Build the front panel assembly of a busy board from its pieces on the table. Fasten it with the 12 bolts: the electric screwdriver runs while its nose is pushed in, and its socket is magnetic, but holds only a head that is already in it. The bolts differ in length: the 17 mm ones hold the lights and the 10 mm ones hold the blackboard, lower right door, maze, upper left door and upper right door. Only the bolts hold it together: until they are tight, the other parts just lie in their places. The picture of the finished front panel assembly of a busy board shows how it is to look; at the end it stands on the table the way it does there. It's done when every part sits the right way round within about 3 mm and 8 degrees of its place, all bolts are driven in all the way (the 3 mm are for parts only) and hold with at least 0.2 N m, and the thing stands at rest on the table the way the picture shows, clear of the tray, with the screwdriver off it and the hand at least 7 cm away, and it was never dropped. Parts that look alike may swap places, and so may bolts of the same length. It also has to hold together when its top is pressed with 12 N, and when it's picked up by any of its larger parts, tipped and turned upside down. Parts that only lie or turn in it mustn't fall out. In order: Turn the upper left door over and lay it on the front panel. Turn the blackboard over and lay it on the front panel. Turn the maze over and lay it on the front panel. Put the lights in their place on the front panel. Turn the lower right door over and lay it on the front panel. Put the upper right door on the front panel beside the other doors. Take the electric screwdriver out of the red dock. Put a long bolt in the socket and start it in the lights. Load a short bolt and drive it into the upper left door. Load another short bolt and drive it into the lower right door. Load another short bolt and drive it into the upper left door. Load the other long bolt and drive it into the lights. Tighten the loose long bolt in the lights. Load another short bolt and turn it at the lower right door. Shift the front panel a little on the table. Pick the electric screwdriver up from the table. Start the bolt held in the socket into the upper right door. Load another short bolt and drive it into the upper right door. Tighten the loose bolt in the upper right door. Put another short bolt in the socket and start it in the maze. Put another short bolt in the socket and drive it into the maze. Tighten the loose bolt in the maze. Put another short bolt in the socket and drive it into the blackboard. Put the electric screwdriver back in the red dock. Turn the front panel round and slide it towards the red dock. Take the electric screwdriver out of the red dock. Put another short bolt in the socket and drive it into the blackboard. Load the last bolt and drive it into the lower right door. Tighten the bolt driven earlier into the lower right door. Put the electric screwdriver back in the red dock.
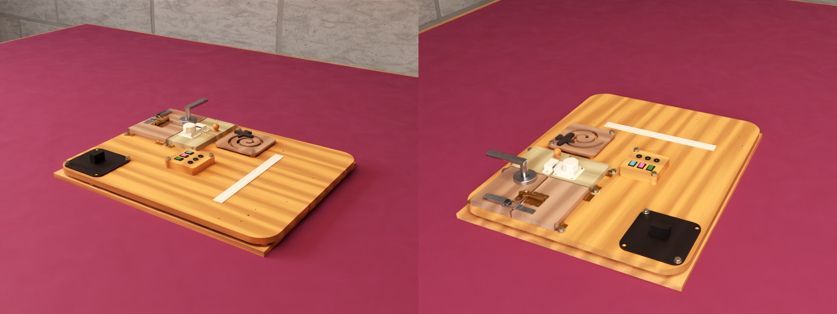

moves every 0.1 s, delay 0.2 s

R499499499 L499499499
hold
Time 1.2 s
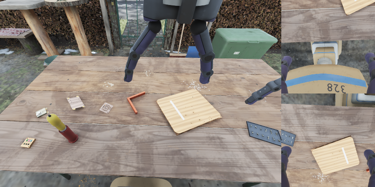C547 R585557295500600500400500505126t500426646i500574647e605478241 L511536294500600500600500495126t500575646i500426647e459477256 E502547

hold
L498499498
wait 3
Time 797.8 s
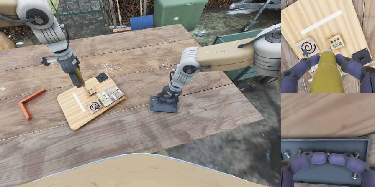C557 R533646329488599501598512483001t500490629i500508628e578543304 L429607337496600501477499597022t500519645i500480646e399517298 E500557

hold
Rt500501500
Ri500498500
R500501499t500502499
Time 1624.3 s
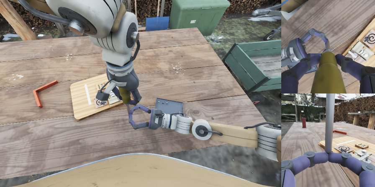C557 R485623301402500520520500598000t500493630i500506631e599593264 L486587300498600500413498550022t500519646i500481646e437495293 E500557

L498498499500518500500
L499498498500518500500
L499499498500513500500
L499499498501500500500
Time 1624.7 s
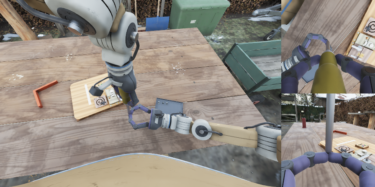C557 R485623301402500520520500598000t500493630i500506631e599593264 L485587301498600500430498571022t500519646i500481646e437494293 E500557

L500498499501487500500
L500498499500482500500
L500498499500482500500e500502501
L500498499500482499500
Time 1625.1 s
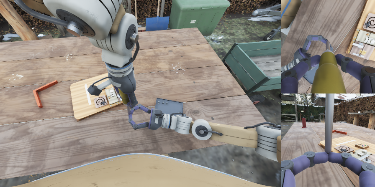C557 R485623301402500520520500598000t500493630i500506631e599593264 L485587300497600501431498573022t500519646i500481646e437494293 E500557

Ri500496498 L500498499500482499500
L499498499500482500500
L499499499500482500500
L499499499500482500500
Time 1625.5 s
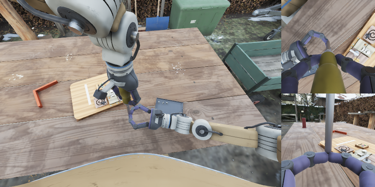C557 R485622301402500520520500598000t500493629i500506631e599593264 L486587300498600500414498552022t500519646i500481646e437495293 E500557

L499498499501483500500
L499498499501483500500e499500500
L499498498500482500500
L500498498500482500500
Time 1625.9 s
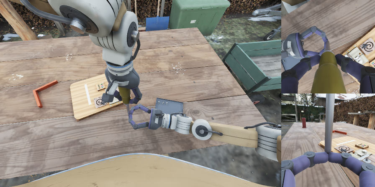C557 R485622301402500520520500598000t500493629i500506631e599593264 L485587300497600499404498527022t500519646i500481646e437496294 E500557

L500498499500482500500
L500499499500482500500
L500499499500483500500
L500498499501483500500
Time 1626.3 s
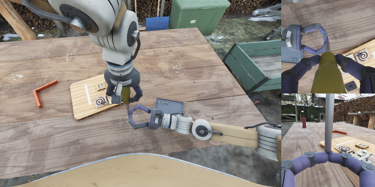C557 R485622301402500520520500598000t500493630i500506631e599593264 L486587300497600498400498500022t500519646i500481646e436497295 E500557

L499498499501482500500
L499498499500482500500
L499498499500485500500
L499498499500491500500
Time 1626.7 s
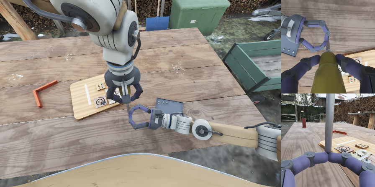C557 R485622301402500520520500598000t500493630i500506631e599593264 L486587300498600498403498474022t500519646i500481646e436499296 E500557

hold
hold
L499497499
L499496499
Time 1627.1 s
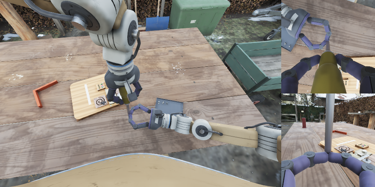C557 R485622301402500520520500598000t500493630i500506631e599593264 L486587300498600498408497460022t500519646i500481646e436500296 E500557

hold
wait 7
L499497499
L499495499500501500500
L499494499500504500500e500494497
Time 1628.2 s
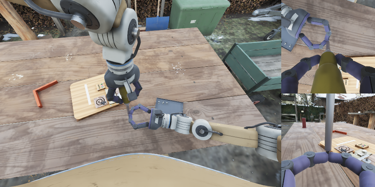C557 R485622301402500520520500598000t500493629i500506631e599593264 L486587300498600498408497460022t500519646i500481646e436499296 E500557

L500495500500510500500
L499496501500516500500
L499497502500522499500
L500497503500527499500
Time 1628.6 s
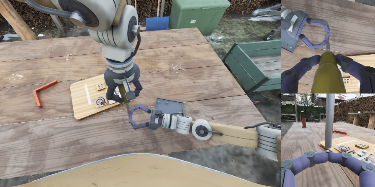C557 R485622301402500520520500598000t500493629i500506631e599593264 L486586300498600498407497465022t500519646i500481646e436498295 E500557

L500498502500527500500
L499499501501523500500
L500499501501517500500
L499499501500510500500
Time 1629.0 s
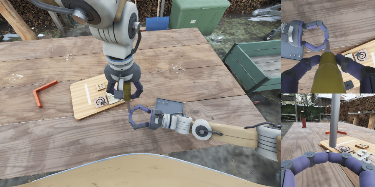C557 R485622301402500520520500598000t500493629i500506631e599593264 L486585302498600498400498498022t500519646i500481646e437497294 E500557

L499499500500504500500
hold
hold
Li500543472
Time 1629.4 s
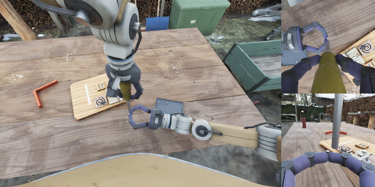C557 R485622301402500520520500598000t500493629i500506631e599593264 L486586303498600499402498520022t500519646i500481646e437496294 E500557

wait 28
L499498498
L499499497500494500500
L498500495500488500500e499501500
L498501494500484500500
L498500494500484500500
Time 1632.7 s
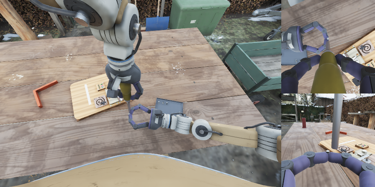C557 R485622301402500520520500598000t500493629i500506631e599593264 L486586303498600499401498517022t500519646i500481646e437496294 E500557

L498499495500484500500
L499499496500484500500
L500500498500483500500
L500500499500484500500
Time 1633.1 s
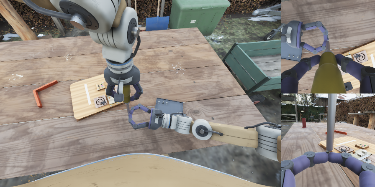C557 R485622301402500520520500598000t500493629i500506631e599593264 L486586301498600498400498496022t500519646i500481646e436497295 E500557

L500499499500484499500
L500498498500485499500
L499498497500490500500
hold
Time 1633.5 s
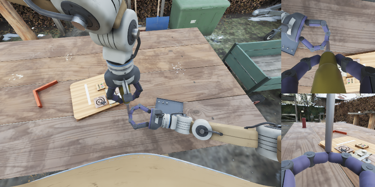C557 R485622301402500520520500598000t500493629i500506631e599593264 L486587300498600498404497472022t500519646i500481646e436499296 E500557

hold
L498499499
L498499500
hold
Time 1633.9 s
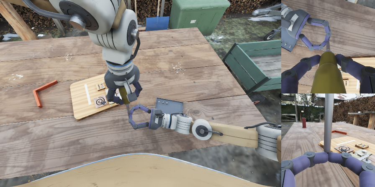C557 R485622301402500520520500598000t500493629i500506631e599593264 L486587300499600497408498460022t500519646i500481646e436500296 E500557

L499498500
L500498499
hold
L500499498
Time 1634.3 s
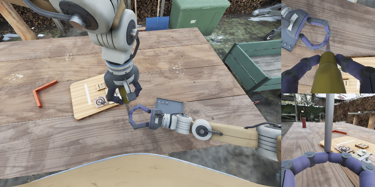C557 R485622301402500520520500598000t500493629i500506631e599593264 L486587300499600497408498461022t500519646i500481646e435500296 E500557

hold
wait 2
L498499499
hold
hold
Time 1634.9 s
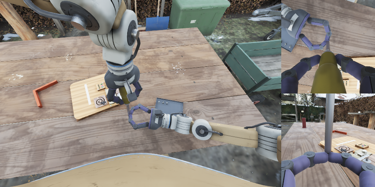C557 R485622301402500520520500598000t500493630i500506631e599593264 L486587300499600497408498461022t500519646i500481646e436500296 E500557

L499498498
hold
L499498499500505500500e502496498
L499498499500513500500
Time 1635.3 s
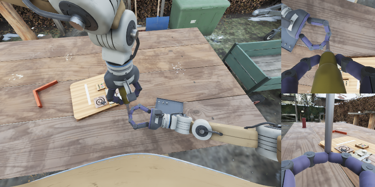C557 R485622301402500520520500598000t500493630i500506631e599593264 L486587300499600497408498461022t500519646i500481646e435500296 E500557

L499498498500517500500
L499499498500518500500
L499498499500517500500t500470484
L499498499500518500500
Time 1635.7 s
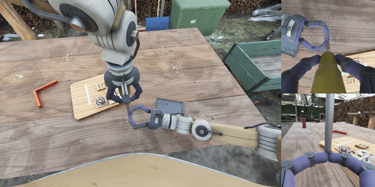C557 R485622301402500520520500598000t500493630i500506631e599593264 L486588300498600498402498479022t500519646i500481646e436499296 E500557

L499498499500518500500
L499498499500518500500
L499498499500517500500
L499499498501517500500
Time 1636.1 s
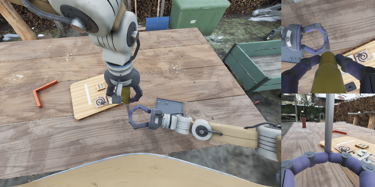C557 R485622301402500520520500598000t500493629i500506631e599593264 L486588300498600498400498506022t500519646i500481646e436498295 E500557

L499499498501518500500
L499498499500518500500e501495496
L499497500500517500500
L499497500500517500500
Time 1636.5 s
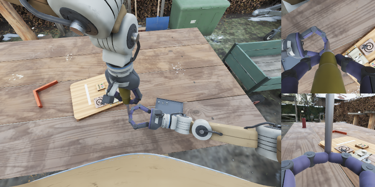C557 R485622301402500520520500598000t500493629i500506631e599593264 L486588300497600499405498532022t500519646i500481646e437497294 E500557

L498498499500517500500
L498498499500518500500
L498498499500518500500
L498497499500518500500
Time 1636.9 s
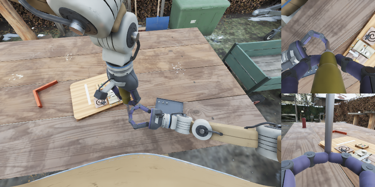C557 R485622301402500520520500598000t500493629i500506631e599593264 L485588300497600499417498556022t500519646i500481646e437495293 E500557

L499497499500517500500
L499498499500517500500
L499498498501507500500
L500498498501493500500
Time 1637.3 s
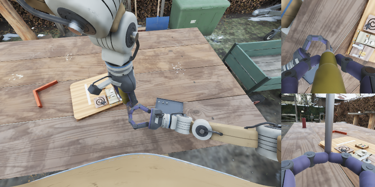C557 R485622301402500520520500598000t500493629i500506631e599593264 L485587300497600500435498576022t500519646i500481646e437494292 E500557

L500498499500484500500
L500498499500482499500e499501501
Ri500495497 L500498499500482499500
Ri500494497 L500497499500482500500
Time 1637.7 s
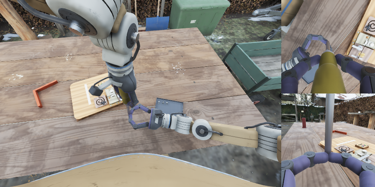C557 R485622301402500520520500598000t500493629i500506631e599593264 L485587300497600500429498571022t500519646i500481646e437494293 E500557

L499498499500482500500
Ri500496498 L499498499500482500500
L499498499500482500500
L499498499501482500500
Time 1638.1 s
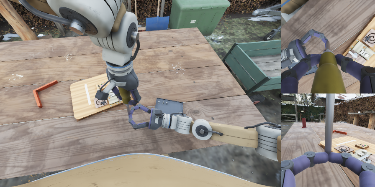C557 R485622301402500520520500598000t500493629i500506631e599593264 L485588300497600499411498546022t500519646i500481646e437495293 E500557

Ri500495497 L499498498501483500500
Ri500494497 L499498498500482500500
Rt500505496i500493496 L500498499500482500500
Rt500504497i500495497 L500498499500483500500
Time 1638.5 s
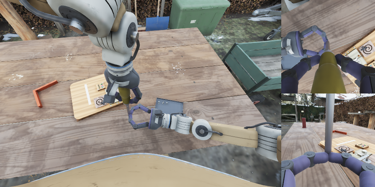C557 R485622301402500520520500598000t500493629i500506631e599593264 L485588300497600499403498524022t500519646i500481646e436497294 E500557

Ri500495498 L500498498500483500500e500500500
L500498498500482500500
Ri500494497 L499498499500483500500
Rt500505497 L499498499500483500500
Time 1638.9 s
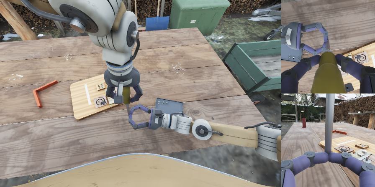C557 R485622301402500520520500598000t500493629i500506631e599593264 L486587300498600498400498494022t500519646i500481646e436498295 E500557

L499498499500482500500
Rt500504497i500495497 L499498500500482500500
L499498499500487500500
hold
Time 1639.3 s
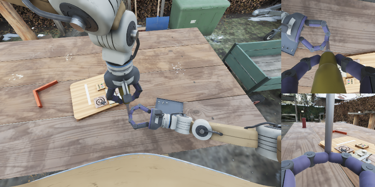C557 R485622301402500520520500598000t500493630i500506631e599593264 L486587300499600497405498468022t500519646i500481646e436499296 E500557

Ri500494497
Rt500505496i500493496 L499497499
hold
Rt500506496i500492495 L499496498
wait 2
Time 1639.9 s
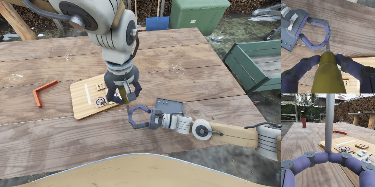C557 R485622301402500520520500598000t500493630i500506631e599593264 L486587300499600497408498460022t500519646i500481646e435499296 E500557

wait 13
Rt500503498i500496498
Rt500501500i500499500
R500499499t500498500i500502500
Rt500496500i500504500
Rt500492500i500509499
Rt500494500i500507500
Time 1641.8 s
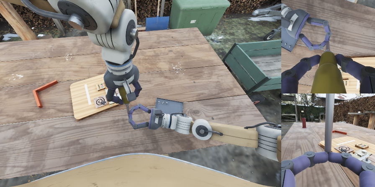C557 R485622301402500520520500598000t500493630i500506631e599593264 L486587300499600497408498461022t500519646i500481646e435499296 E500557

R503499499500499499500 L499496499
R511499498501499498500 L498494500500501500500
R519500498503497495500 L494494503500503500500
R525500499505494490500e522478512 L487496507501506500500
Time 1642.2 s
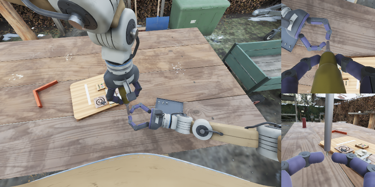C557 R485622301402501519519500598011t500486630i500513631e599593265 L486586300499600497408498461022t500519646i500481646e435499296 E500557

R528502502508491485500 L478500513501510500500
R527503505511489481500 L469504520500515500500
R526504507512487478500 L463508524500518500500e474502501
R527503507512485477500 L460509526500519500500
